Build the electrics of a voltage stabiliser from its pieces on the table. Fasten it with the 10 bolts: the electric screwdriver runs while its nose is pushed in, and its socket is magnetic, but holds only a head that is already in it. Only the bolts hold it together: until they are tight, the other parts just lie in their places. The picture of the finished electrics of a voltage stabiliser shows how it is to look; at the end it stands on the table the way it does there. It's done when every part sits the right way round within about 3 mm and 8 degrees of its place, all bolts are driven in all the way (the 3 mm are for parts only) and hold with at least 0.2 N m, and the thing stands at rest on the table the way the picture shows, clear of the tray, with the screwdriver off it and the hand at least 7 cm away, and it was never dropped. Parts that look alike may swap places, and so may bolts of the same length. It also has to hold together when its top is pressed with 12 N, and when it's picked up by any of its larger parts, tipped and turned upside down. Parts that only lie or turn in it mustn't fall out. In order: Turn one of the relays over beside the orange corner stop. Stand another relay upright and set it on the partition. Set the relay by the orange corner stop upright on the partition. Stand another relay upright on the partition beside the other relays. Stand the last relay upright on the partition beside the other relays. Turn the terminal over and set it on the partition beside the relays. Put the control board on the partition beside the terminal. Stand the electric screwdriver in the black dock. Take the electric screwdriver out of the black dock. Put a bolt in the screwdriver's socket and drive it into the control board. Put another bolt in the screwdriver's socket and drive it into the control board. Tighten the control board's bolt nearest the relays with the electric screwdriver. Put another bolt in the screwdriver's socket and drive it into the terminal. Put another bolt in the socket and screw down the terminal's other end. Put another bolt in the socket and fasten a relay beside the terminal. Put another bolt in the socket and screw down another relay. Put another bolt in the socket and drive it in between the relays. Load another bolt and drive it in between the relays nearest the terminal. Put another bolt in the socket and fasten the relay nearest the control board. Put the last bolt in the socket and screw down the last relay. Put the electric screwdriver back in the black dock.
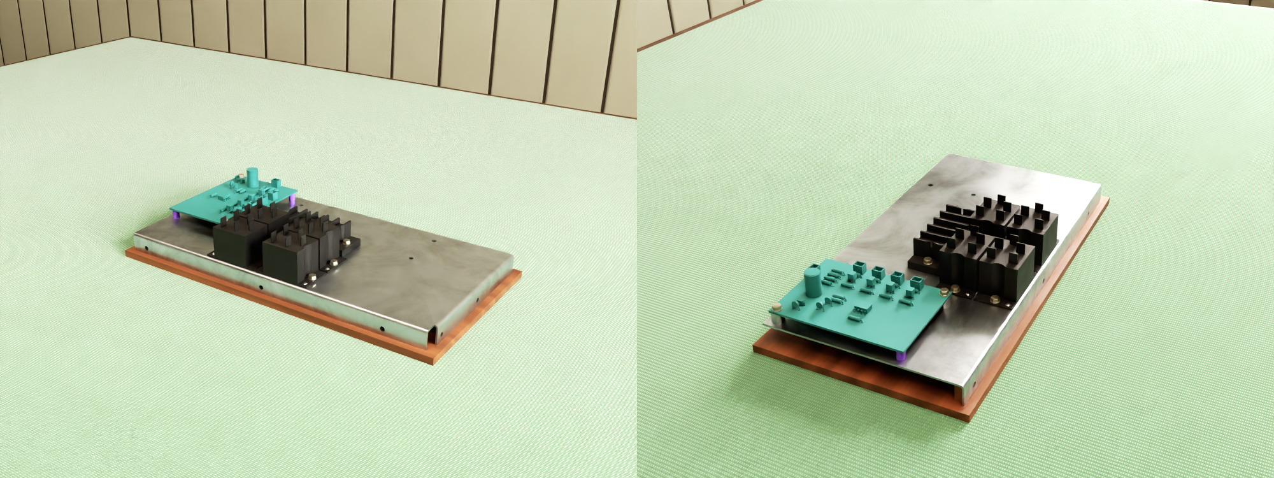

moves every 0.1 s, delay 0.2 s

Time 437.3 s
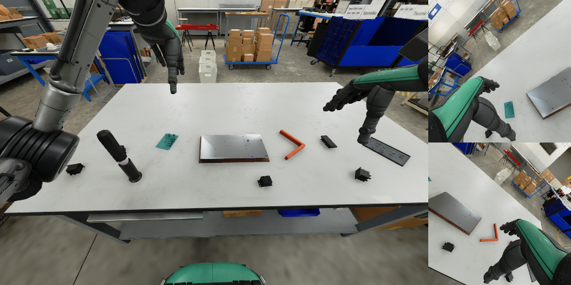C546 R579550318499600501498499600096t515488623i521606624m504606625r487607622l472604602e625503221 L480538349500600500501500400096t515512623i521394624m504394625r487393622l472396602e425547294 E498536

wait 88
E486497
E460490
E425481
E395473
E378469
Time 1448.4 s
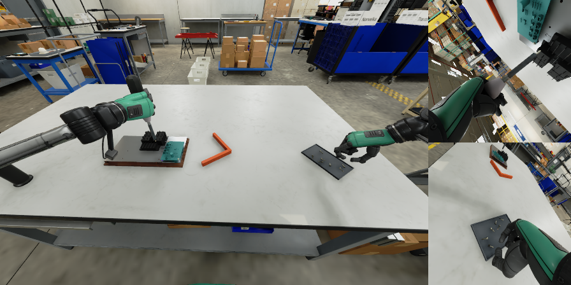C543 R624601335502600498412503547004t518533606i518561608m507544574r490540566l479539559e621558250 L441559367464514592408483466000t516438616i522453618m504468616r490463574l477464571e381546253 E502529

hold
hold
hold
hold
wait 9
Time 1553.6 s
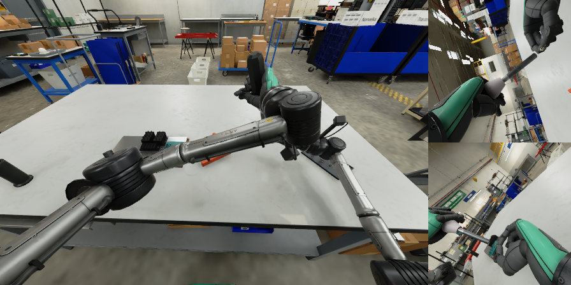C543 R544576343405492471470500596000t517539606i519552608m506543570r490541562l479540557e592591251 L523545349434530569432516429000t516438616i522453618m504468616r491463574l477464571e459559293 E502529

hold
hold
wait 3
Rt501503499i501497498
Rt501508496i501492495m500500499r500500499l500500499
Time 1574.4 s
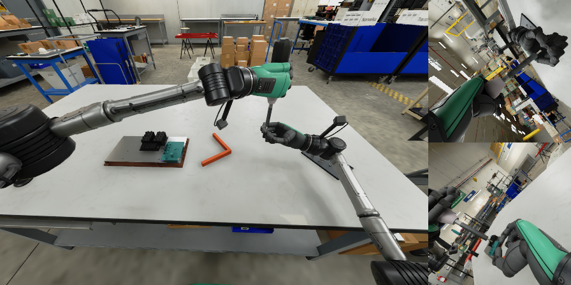C543 R544576343405492471471500596003t518534607i518560608m507544574r490540566l479539559e592591251 L547536356542506591410493542000t516438616i522453618m504468616r491463574l477464571e427538295 E502529

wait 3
R503500501500499500500t500498500i500501500 L497499500
R512500504501498499500 L488500501499499501500
R521500506502497496500i500501500 L478502502499497501500
R528499505504493490500 L468504503499494501500
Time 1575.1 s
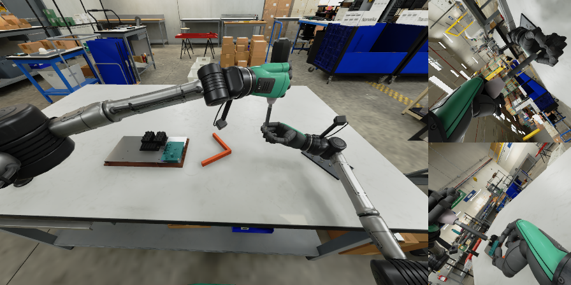C543 R545576344405492470470500595004t518533607i518561608m507544574r490540566l479539559e592591251 L546536356542506591410492542000t516438616i522453618m504468616r491463574l477464571e427538295 E502529

R530499503506490487500 L461505504499492501500
R530498501507488486500 L454505505499491501500
R528498499507488486500 L450506506499490501500
R527497497508488485500 L448506506499489501500
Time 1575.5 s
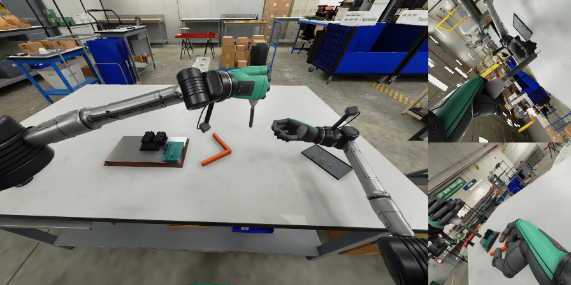C543 R557577345409508460460499591005t518532607i518561608m507544574r490540566l479539559e596583259 L532538358533507594406491534000t516438616i522453618m504468616r491463574l477464571e418540291 E502529

R525498496509488486500 L448506507499489502500
R524498496510488487500 L448506508498488502500
R523498497510488488500 L449506509498487501500
R522497497511488488500 L448505508498487501500
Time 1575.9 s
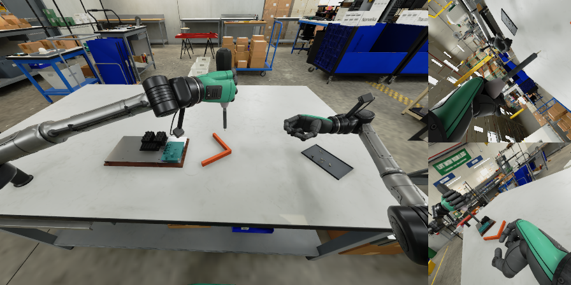C543 R569577343421530447444499583005t518532607i518561608m507544574r490540566l479539559e599571269 L510542362519507598402490519000t516438616i522453618m504468616r491463574l477464571e405543283 E502529

R521497497511488488500 L448505507498487502500
R521498496512488488500 L448506507499487502500
R520498496512488489500 L450508507499487501500
R520499495513489490500 L450506507498487501500
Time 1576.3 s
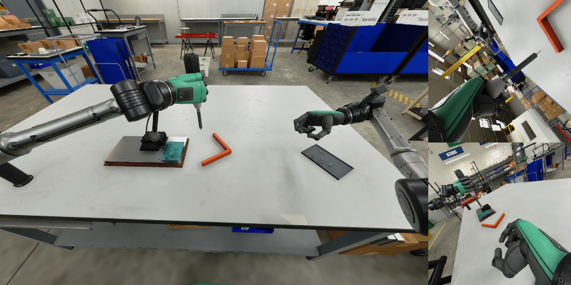C543 R578577342435549441432498573005t518532607i518561608m507544574r490540566l479539559e599559276 L490544365503509600401488504000t516438616i522453618m504468616r491463574l477464571e394544274 E502529

R520499495513489490500 L451505507498487501500
R522499495514488491500e506481502 L450504507498487501500
R522498496514488492500 L450505506498487501500
R523499496514488492500 L449506506498487501500
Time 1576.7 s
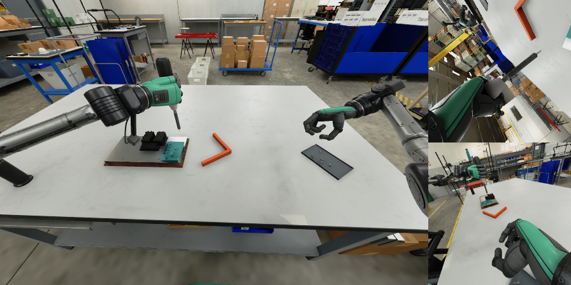C543 R588578340456570443419497559005t518532607i518561608m507544574r490540566l479539559e599551279 L466548369482510598402487484000t516438616i522453618m504468616r491463574l477464571e388545265 E502529

R522499496514488493500 L449506506498488501500
R522500495515488494500 L450506506499489500500
R522502494515489494500 L453505506499490500500
R523505493515489495500e516501487 L458505505498492500500
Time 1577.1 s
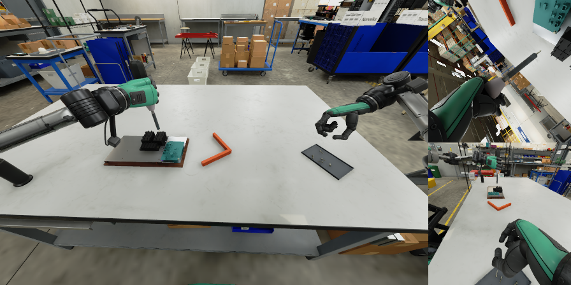C543 R599579339473584453410495543005t518532607i518561608m507544574r490540566l479539559e601545279 L444550372465512593407485467000t516438616i522453618m504468616r491463574l477464571e383543258 E502529

R522509494515488496500 L464506504498493500500
R518515494515488497500 L469508504499494500500
R512521495516489497500 L477510503499496500500
R507525497516489498500 L487512501499498500500
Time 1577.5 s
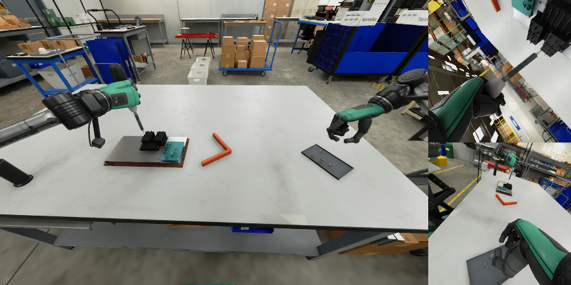C543 R608582337486594470404494526005t518532607i518561608m507544574r490540566l479539559e607545274 L426554374455513588411484457000t516438616i522453618m504468616r491463574l477464571e380542252 E502529

R504527498515489499500 L495511500
R502527498514489499500 L499506500
R501526498513491500500
R500522498508495501500
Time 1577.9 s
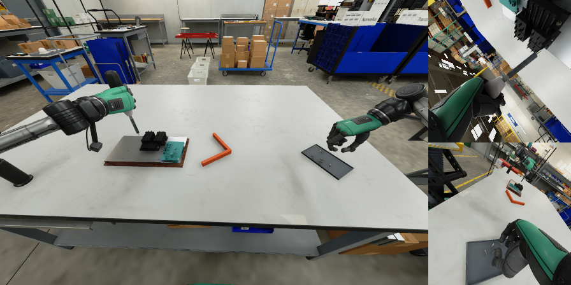C543 R611593337492599489401493508005t518532607i518561608m507544574r490540566l479539559e612551267 L421559375452513587412484455000t516438616i522453618m504468616r491463574l477464571e379543251 E502529

R501515498504498500500
hold
R500501500500500500500
R500500500 L500499499500500499500
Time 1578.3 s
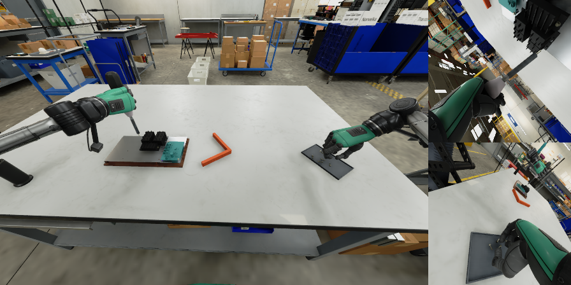C543 R612602336493600499400493500005t518532607i518561608m507544574r490540566l479539559e614556263 L421559375453513587412484455000t516438616i522453618m504468616r491463574l477464571e380543251 E502529

hold
hold
L501498499
R500499499
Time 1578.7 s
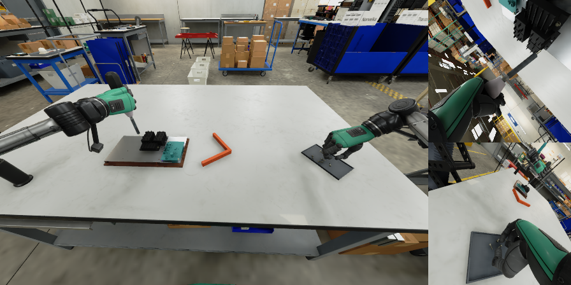C543 R612602337493600499400493501005t518532607i518561608m507544574r490540566l479539559e614556263 L421559375453513587412484455000t516438616i522453618m504468616r491463574l477464571e380543251 E502529

hold
hold
hold
hold
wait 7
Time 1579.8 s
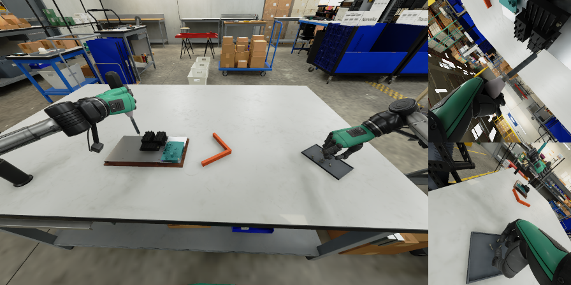C543 R612602336493600499400493501005t518532607i518561608m507544574r490540566l479539559e614556263 L421559375453513587412484455000t516438616i522453618m504468616r491463574l477464571e380543251 E502529

hold
hold
hold
hold
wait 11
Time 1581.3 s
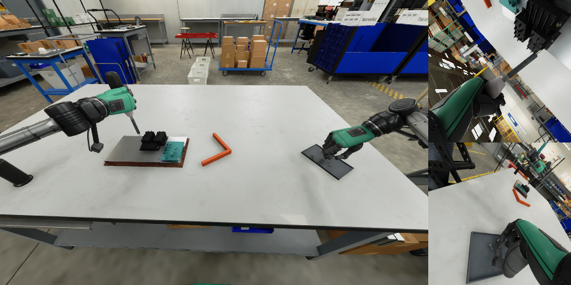C543 R612602337493600499400493501005t518532607i518561608m507544574r490540566l479539559e614556263 L421559375453513587412484455000t516438616i522453618m504468616r491463574l477464571e380543251 E502529

hold
hold
hold
hold
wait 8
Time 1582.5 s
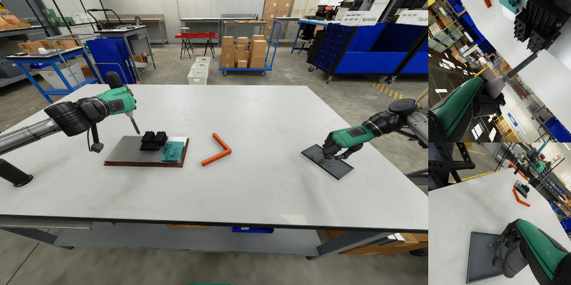C543 R612602336493600499400493501005t518532607i518561608m507544574r490540566l479539559e614556263 L421559375453513587412484455000t516438616i522453618m504468616r491463574l477464571e380543251 E502529

hold
hold
hold
hold
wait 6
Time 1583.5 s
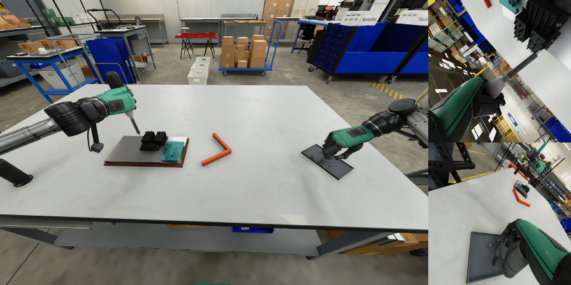C543 R612602337493600499400493501005t518532607i518561608m507544574r490540566l479539559e614556263 L421559375453513587412484455000t516438616i522453618m504468616r491463574l477464571e380543251 E502529

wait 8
Lm500500501
hold
hold
Lm500501499
hold
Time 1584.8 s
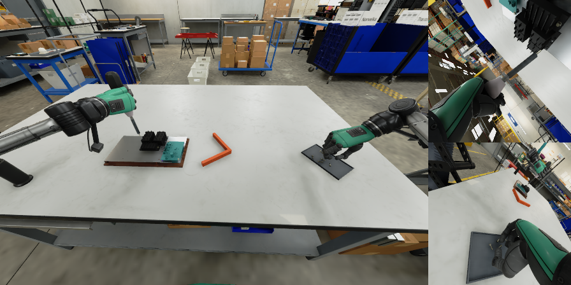C543 R612602336493600499400493501005t518532607i518561608m507544574r490540566l479539559e614556263 L421559375453513587412484455000t516438616i522453618m504468617r491463574l477464571e380543251 E502529

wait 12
L500499499
L500501498
L500502497
L500504498m499501499
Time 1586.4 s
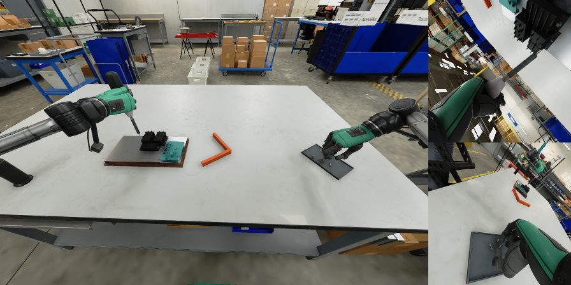C543 R612602337493600499400493501005t518532607i518561608m507544574r490540566l479539559e614556263 L421559375453513587412484455000t516438616i522453618m505468616r491463574l477464571e380543251 E502529

L500504499
L501505499
L501504499m500499500
L500504499m500499501
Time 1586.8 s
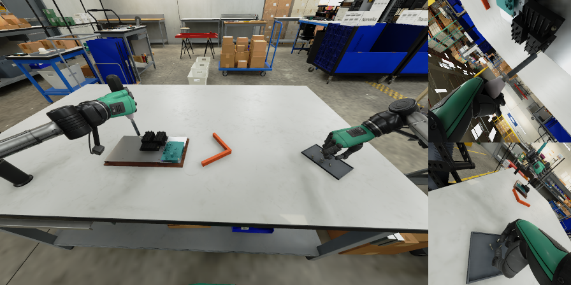C543 R612602337493600499400493501005t518532607i518561608m507544574r490540566l479539559e614556263 L421561374453513587412484455000t516438616i522453618m504469616r491463574l477464571e379543250 E502529

L500504499
L500504499
L500504499
L500504499
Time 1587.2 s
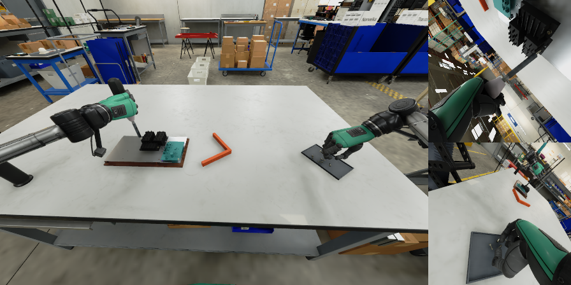C543 R612602337493600499400493501005t518532607i518561608m507544574r490540566l479539559e614556263 L421563374453513587412484455000t516438616i522453618m504468616r491463574l477464571e380544250 E502529

L501504499
L502504499
L502504499
L501503499
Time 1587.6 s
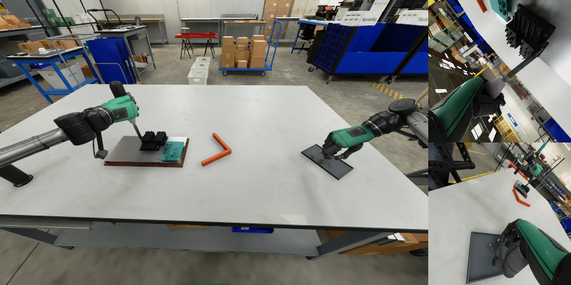C543 R612602337493600499400493501005t518532607i518561608m507544574r490540566l479539559e614556263 L421566374453513587412484455000t516438616i522453618m504468617r491463574l477464571e380545250 E502529

L500502499
L500501499m500500499
L501501499
hold
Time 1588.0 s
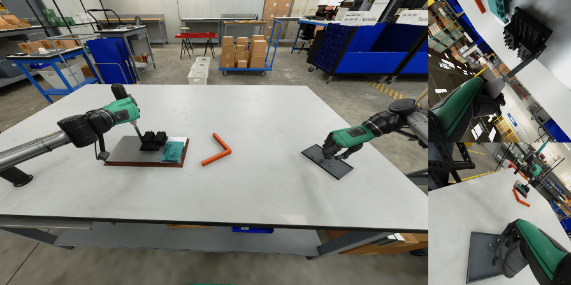C543 R612602336493600499400493501005t518532607i518561608m507544574r490540566l479539559e614556263 L422567374453513587412484455000t516438616i522453618m504468617r491463574l477464571e380546250 E502529

L500500499m500500501
Lt508490494
L500500499
L500500499
L500500499
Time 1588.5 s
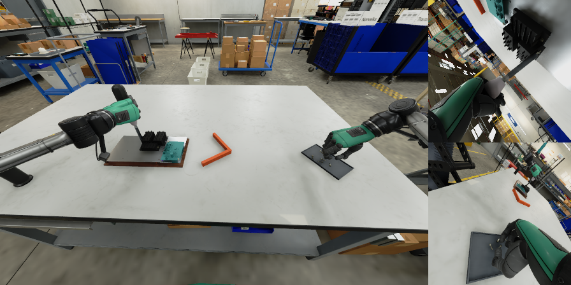C543 R612602336493600499400493501005t518532607i518561608m507544574r490540566l479539559e614556263 L422568374453513587412484455000t516438616i522453618m504468616r491463574l477464571e380546250 E502529

hold
L500500499
L500500499
L500501499
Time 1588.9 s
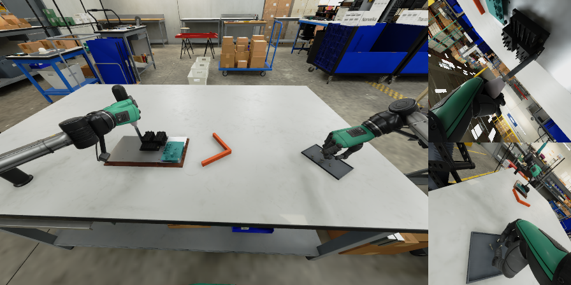C543 R612602336493600499400493501005t518532607i518561608m507544574r490540566l479539559e614556263 L422568374453513587412484455000t516438616i522453618m504468616r491463574l477464571e380546250 E502529

hold
L500501499
L500501499m500501499
L500501499
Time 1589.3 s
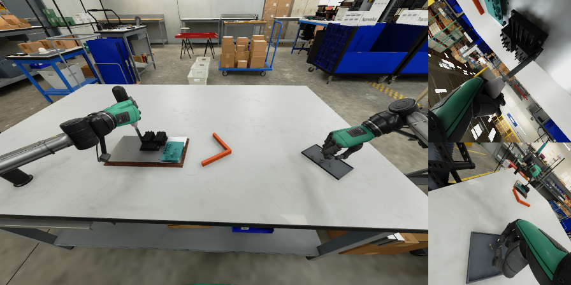C543 R612602337493600499400493501005t518532607i518561608m507544574r490540566l479539559e614556263 L421569374453513587412484455000t516438616i522453618m504468616r491463574l477464571e380547250 E502529

L500500499
L500500499
L500501499
hold
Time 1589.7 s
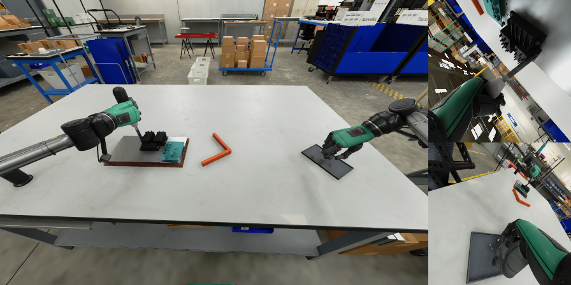C543 R612602337493600499400493501005t518532607i518561608m507544574r490540566l479539559e614556263 L421570374453513587412484454000t516438616i522453618m504468616r491463574l477464571e380547250 E502529

hold
L500499500
hold
hold
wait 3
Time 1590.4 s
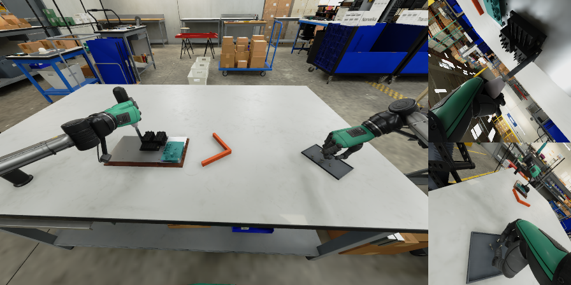C543 R612602337493600499400493501005t518532607i518561608m507544574r490540566l479539559e614556263 L421570374453513587412484455000t516438616i522453618m504469616r491463574l477464571e380547251 E502529

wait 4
L500502499
L500504499
L500506499
L500506499
L500506499
hold
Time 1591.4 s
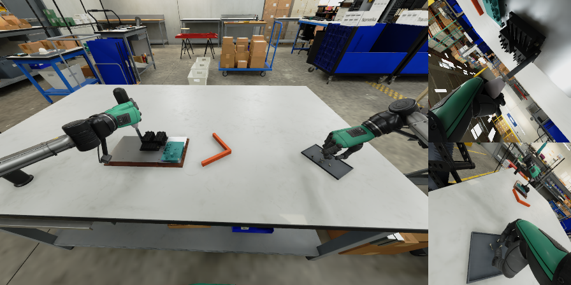C543 R612602337493600499400493501005t518532607i518561608m507544574r490540566l479539559e614556263 L421571375453513587412485454000t516438616i522453618m504469616r491463574l477464571e380547251 E502529

L501505500
hold
hold
L500505499
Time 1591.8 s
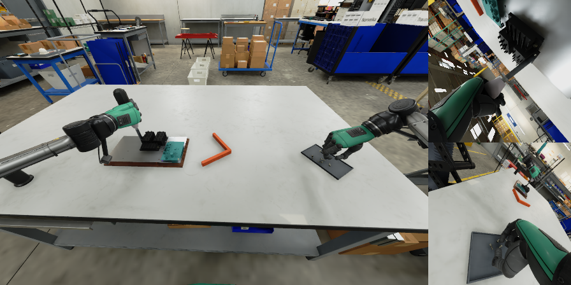C543 R612602337493600499400493501005t518532607i518561608m507544574r490540566l479539559e614556263 L421571375452513587412485454000t516438616i522453618m504469616r491463574l477464571e380548251 E502529

hold
hold
hold
hold
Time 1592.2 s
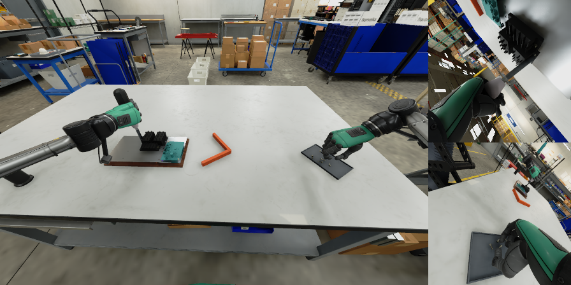C543 R612602337493600499400493501005t518532607i518561608m507544574r490540566l479539559e614556263 L421571375453514587412485455000t516438616i522453618m504469616r491463574l477464571e380548251 E502529

hold
hold
hold
hold
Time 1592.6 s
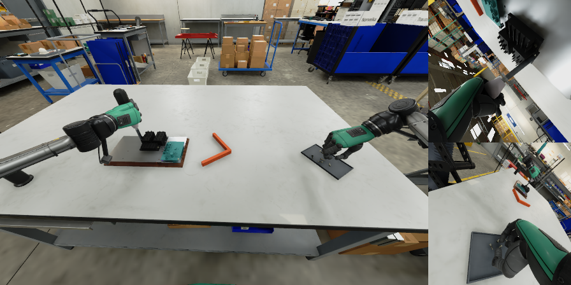C543 R612602337493600499400493501005t518532607i518561608m507544574r490540566l479539559e614556263 L421572375452514587412485454000t516438616i522453618m504469616r491463574l477464571e380548251 E502529

hold
hold
hold
L501505499
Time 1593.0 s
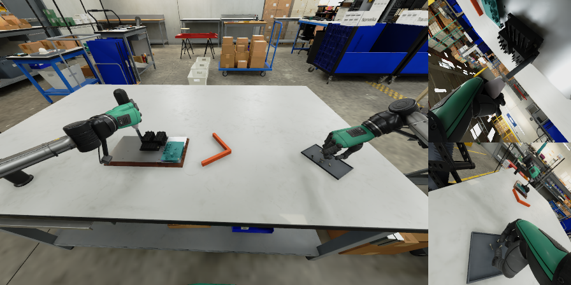C543 R612602337493600499400493501005t518532607i518561608m507544574r490540566l479539559e614556263 L421572375452513587412485454000t516438616i522453618m504469616r491463574l477464571e380548251 E502529

hold
hold
hold
hold
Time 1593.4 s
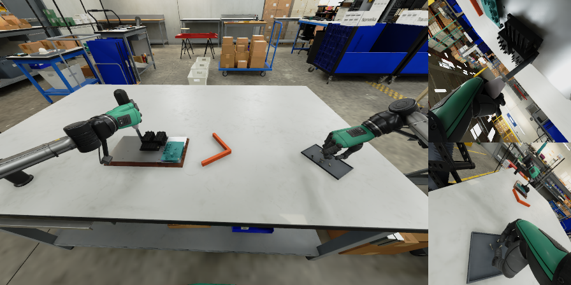C543 R612602337493600499400493501005t518532607i518561608m507544574r490540566l479539559e614556263 L421572374452513587412485454000t516438616i522453618m504469616r491463574l477464571e380548251 E502529

hold
Lt509489493
L500505500
hold
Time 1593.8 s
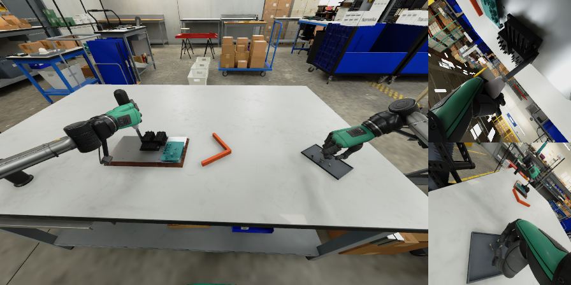C543 R612602337493600499400493501005t518532607i518561608m507544574r490540566l479539559e614556263 L421572374452513587412485454000t516438616i522453618m504469616r491463574l477464571e380548251 E502529

hold
hold
hold
L501504499
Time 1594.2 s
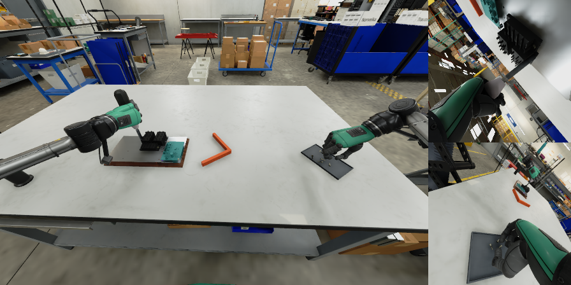C543 R612602337493600499400493501005t518532607i518561608m507544574r490540566l479539559e614556263 L421572375453513587412485454000t516437616i522453618m504469616r491463574l477464571e380548251 E502529

L501505499
hold
hold
hold
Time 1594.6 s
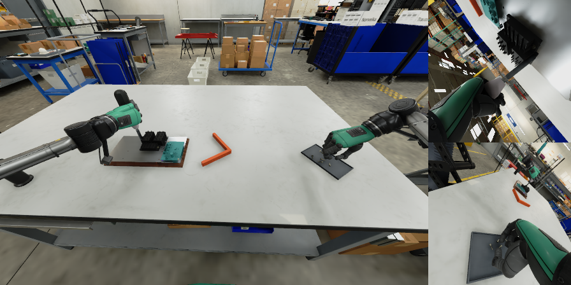C543 R612602337493600499400493501005t518532607i518561608m507544574r490540566l479539559e614556263 L421572375452513587412485454000t516437616i522453618m504469616r491463574l477464571e380548251 E502529

hold
hold
hold
L501505500r499497492
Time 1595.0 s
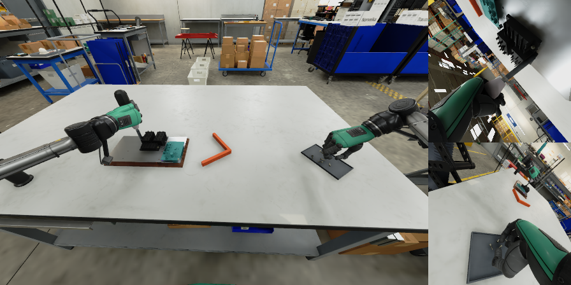C543 R612602337493600499400493501005t518532607i518561608m507544574r490540566l479539559e614556263 L421573375452513587412485454000t516437616i522453618m504469616r491463574l477464571e380548251 E502529

hold
hold
Lr500497492
hold
